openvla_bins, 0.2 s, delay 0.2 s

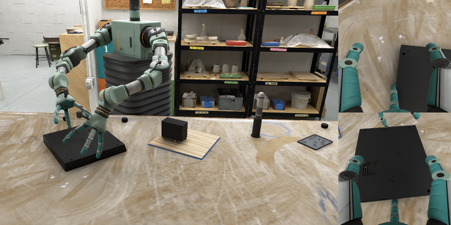R -466 46 1338, 40 85 -34, -91 41 -3, 142, tips 0 -82 147, 71 41 147, -74 43 145. L -343 145 1113, -44 88 -17, -89 -40 22, 142, tips 0 82 147, 71 -41 147, -71 -43 146. Base. Camera 641, 1 -93 -38

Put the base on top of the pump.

129 114 122 128 128 128 243 128 128 128 128 128 128 130 127 128 128 113 123 128 128 128 254 128 128 128 128 128 128 128 129 128 128 128 128
